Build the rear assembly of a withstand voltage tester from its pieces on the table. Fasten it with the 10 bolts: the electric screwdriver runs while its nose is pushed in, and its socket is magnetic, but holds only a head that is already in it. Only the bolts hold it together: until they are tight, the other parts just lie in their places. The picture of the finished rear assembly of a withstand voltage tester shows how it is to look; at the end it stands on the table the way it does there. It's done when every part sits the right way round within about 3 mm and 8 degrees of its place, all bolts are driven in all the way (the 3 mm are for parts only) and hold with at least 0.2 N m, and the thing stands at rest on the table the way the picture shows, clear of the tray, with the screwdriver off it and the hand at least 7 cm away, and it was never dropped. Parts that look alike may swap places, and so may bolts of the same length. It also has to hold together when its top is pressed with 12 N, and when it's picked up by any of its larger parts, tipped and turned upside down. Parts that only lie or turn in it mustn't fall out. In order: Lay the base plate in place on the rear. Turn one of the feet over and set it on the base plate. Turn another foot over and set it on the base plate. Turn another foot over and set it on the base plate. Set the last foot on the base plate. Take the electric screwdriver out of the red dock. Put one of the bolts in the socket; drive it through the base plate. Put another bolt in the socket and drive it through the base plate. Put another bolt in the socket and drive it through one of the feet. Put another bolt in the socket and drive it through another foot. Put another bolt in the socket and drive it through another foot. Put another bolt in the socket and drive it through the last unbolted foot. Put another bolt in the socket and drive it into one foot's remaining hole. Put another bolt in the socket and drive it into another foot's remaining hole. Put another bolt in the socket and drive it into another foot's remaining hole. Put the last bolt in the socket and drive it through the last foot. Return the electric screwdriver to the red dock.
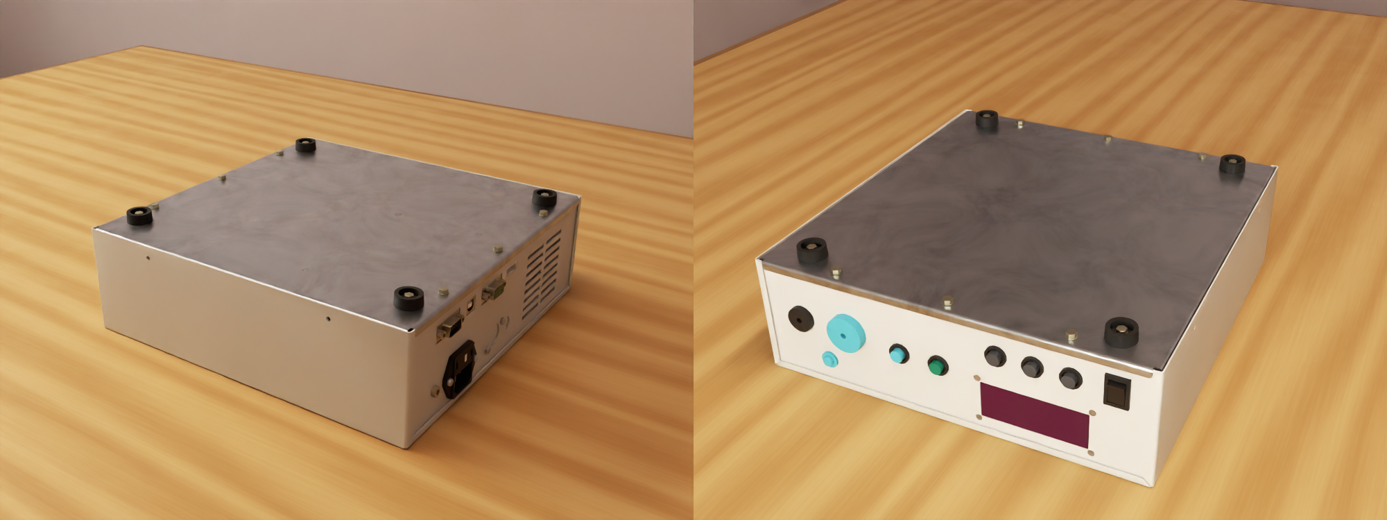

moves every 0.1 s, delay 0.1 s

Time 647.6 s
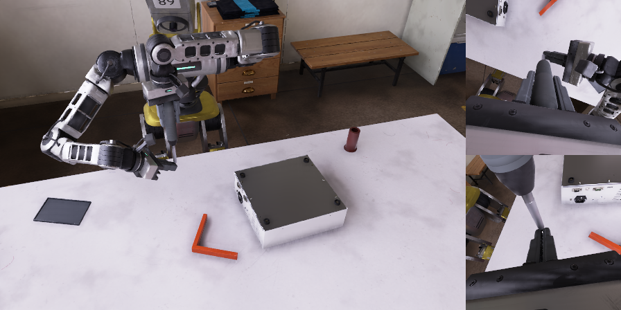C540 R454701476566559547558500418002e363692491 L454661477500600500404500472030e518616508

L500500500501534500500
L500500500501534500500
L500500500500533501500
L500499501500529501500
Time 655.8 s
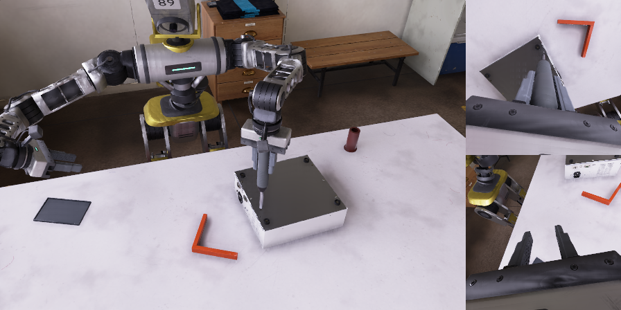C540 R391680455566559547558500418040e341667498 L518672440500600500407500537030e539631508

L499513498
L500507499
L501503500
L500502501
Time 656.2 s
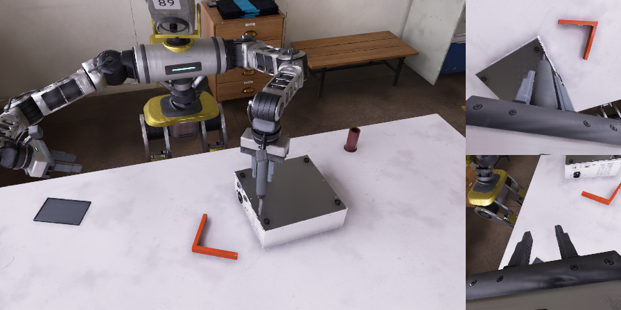C540 R391679455566559547558500418040e341667498 L518677440500600500407500537030e540633508

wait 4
L500502500
hold
R500500500
hold
hold
L499502499
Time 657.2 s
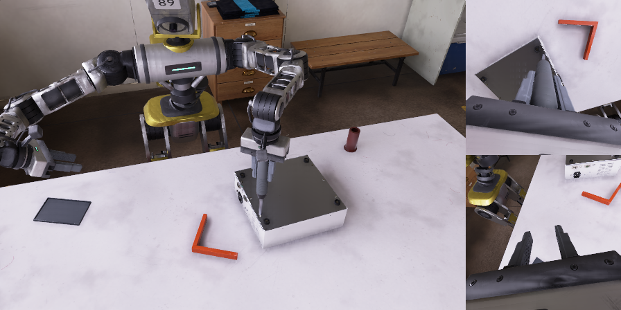C540 R391680455566559547558500418040e341667498 L518677440500600500407500537030e540633508

hold
L498501499
L499501500
L501502500
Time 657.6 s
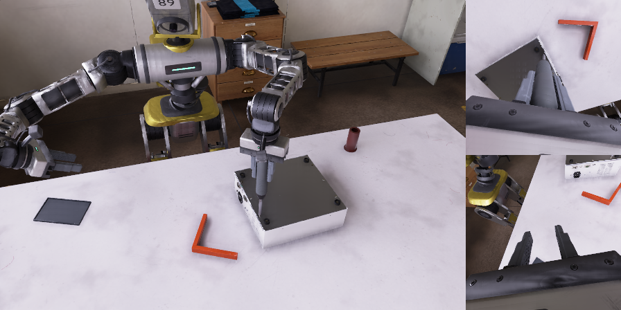C540 R391680455566559547558500418040e341667498 L517678440500600500407500537030e540633507

hold
hold
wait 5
L500499501
L500501501
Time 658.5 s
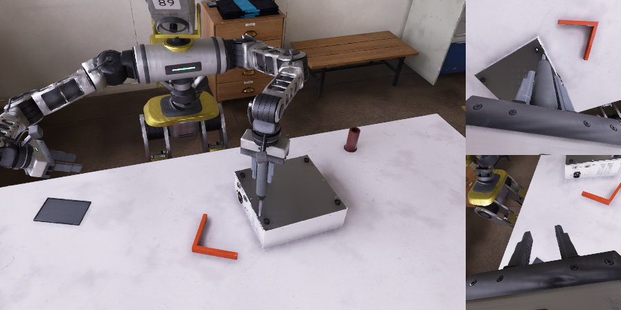C540 R391680455566559547558500418040e341667498 L518678440500600500407500537030e540634507

L500502500
L500503500
hold
L500502501
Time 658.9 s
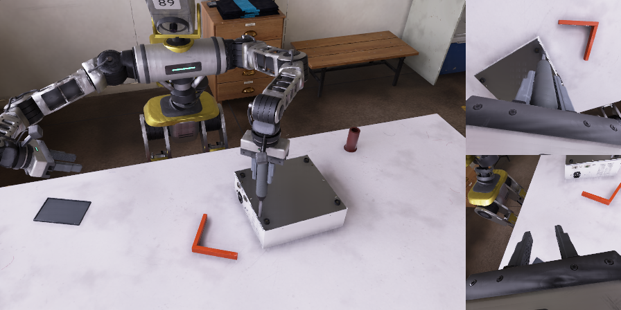C540 R391679455566559547558500418040e341667498 L517679440500600500407500537030e540634507

hold
L500502500
hold
hold
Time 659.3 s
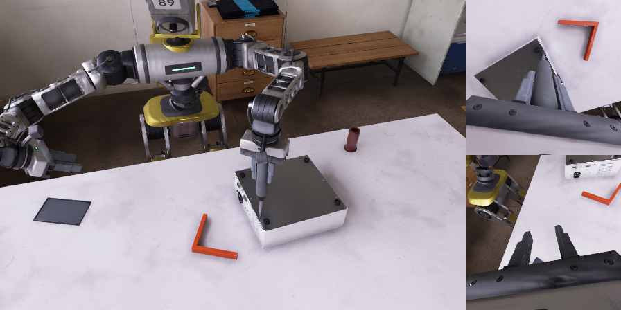C540 R391680455566559547558500418040e341667498 L518679440500600500407500537030e540634507

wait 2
L500503500
L500505500
L500506500
L500506500
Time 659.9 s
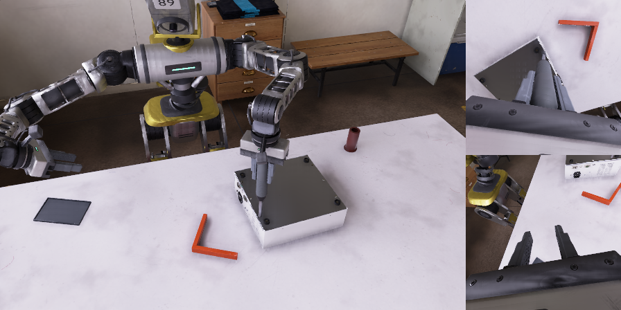C540 R391680455566559547558500418040e341667498 L517679440500600500407500537030e540634507

L500506500
L500507500
hold
L500507500
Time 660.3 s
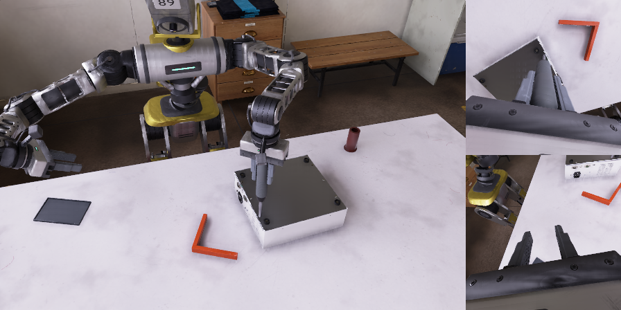C540 R391679455566559547558500418040e341667498 L517680440500600500407500537030e541634507

hold
L500507500
L500508500
hold
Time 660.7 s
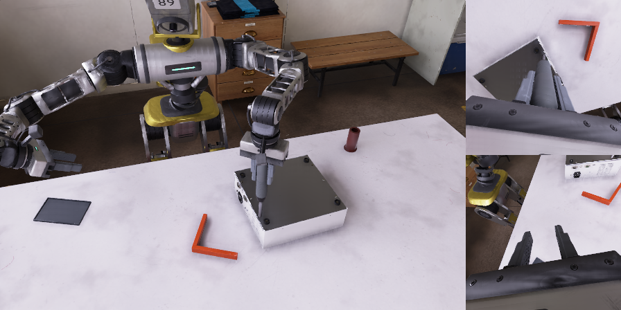C540 R391679455566559547558500418040e341667498 L517680440500600500407500537030e541635507

hold
hold
hold
hold
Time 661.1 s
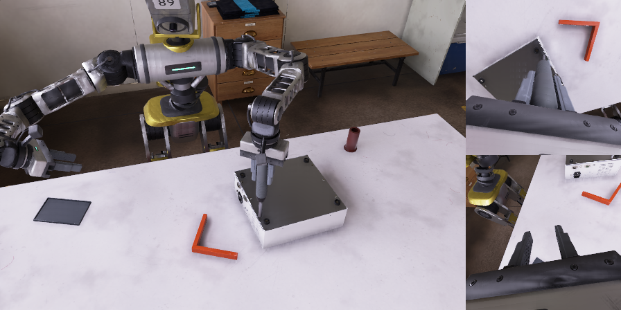C540 R391680455566559547558500418040e341667498 L517680440500600500407500537030e541635507

hold
L500508500
hold
hold
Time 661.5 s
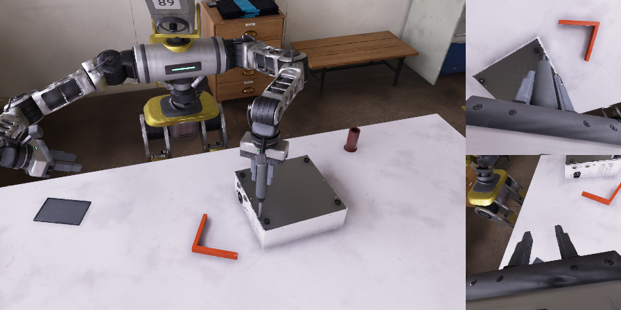C540 R391679455566559547558500418040e341667498 L517680440500600500407500537030e541635508

hold
hold
hold
L500508500
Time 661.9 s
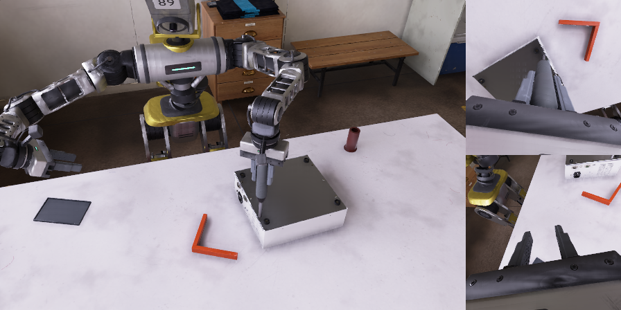C540 R391679455566559547558500418040e341667498 L517680440500600500407500537030e541635508

hold
hold
hold
hold
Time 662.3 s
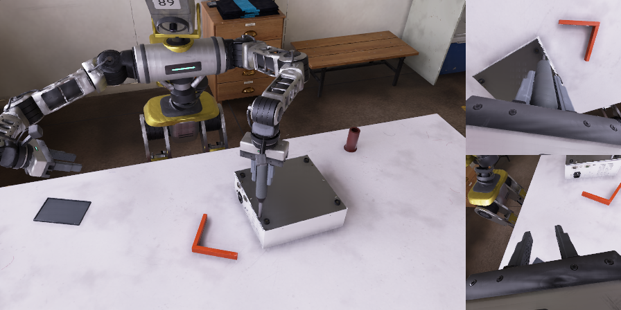C540 R391679455566559547558500418040e341667498 L517680440500600500407500537030e541635508

L500508500
hold
hold
hold
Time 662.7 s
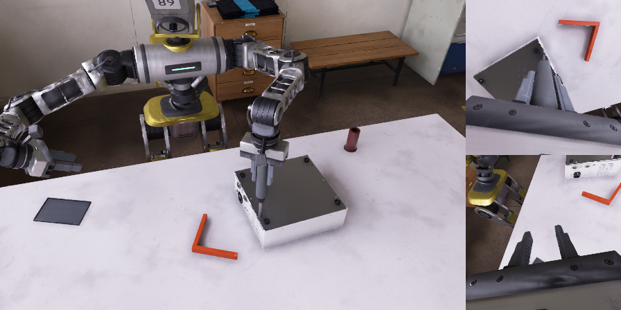C540 R391679455566559547558500418040e341667498 L517681440500600500407500537030e541635508

L500508500
hold
hold
L500508500
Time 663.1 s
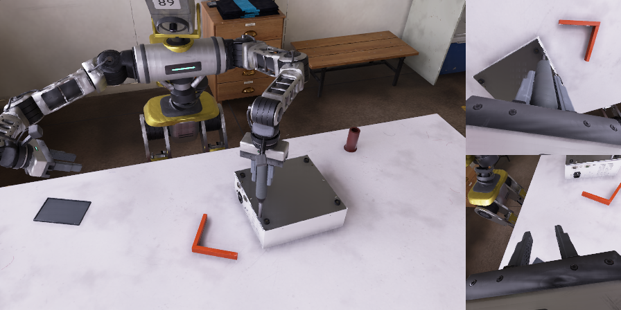C540 R391679455566559547558500418040e341667498 L517681440500600500407500537030e541635508

hold
L500509500
hold
hold
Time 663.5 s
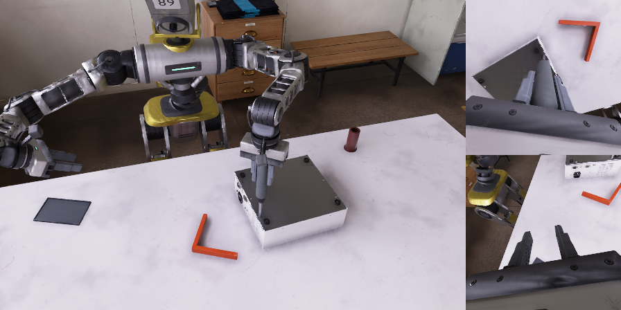C540 R391679455566559547558500418040e341667498 L517681440500600499407500537030e541635508

hold
hold
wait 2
Le503519496
hold
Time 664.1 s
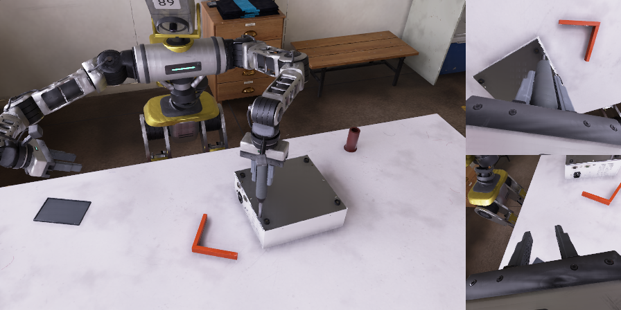C540 R391679455566559547558500418040e341666498 L517681440501600499407501537030e541637507

hold
hold
hold
hold
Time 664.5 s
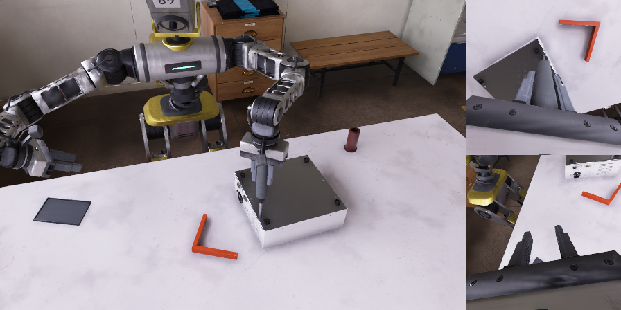C540 R391680455566559547558500418040e341666498 L517681440500600499407501537030e542639507

L500508500
L500507500
L501504500
L501500500
L501495501
L501491502
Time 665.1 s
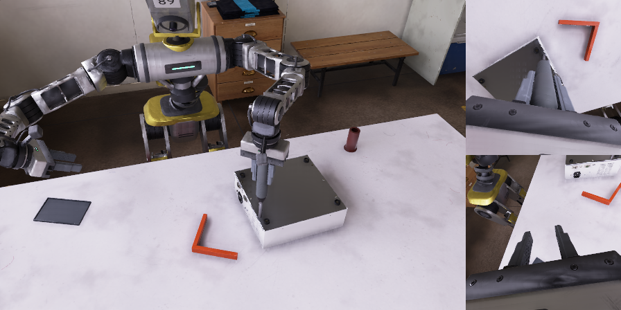C540 R391680455566559547558500418040e341666498 L518680440500600500407500537030e542638507

L501485502
L500478502
L499479501
L500481500
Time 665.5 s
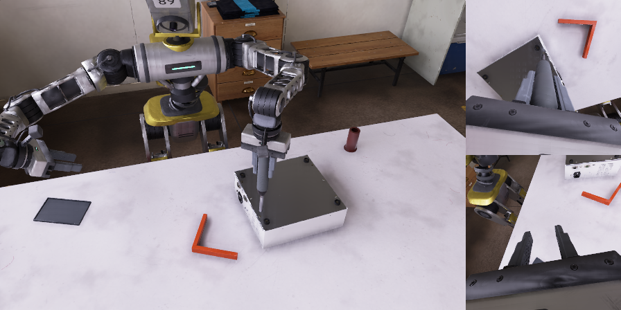C540 R391679455566559547558500418040e341666498 L518672441500600500407500537030e540634507

L500485500
L499490500
L500495500
L500497500
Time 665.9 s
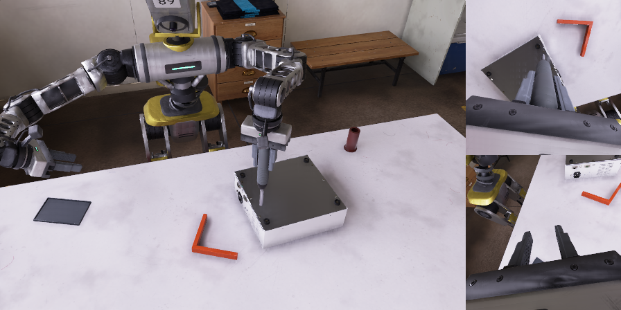C540 R391680455566559547558500418040e341666498 L518668440500600500407500537030e538632507

hold
hold
hold
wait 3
R502500499 L502499501 B494500508
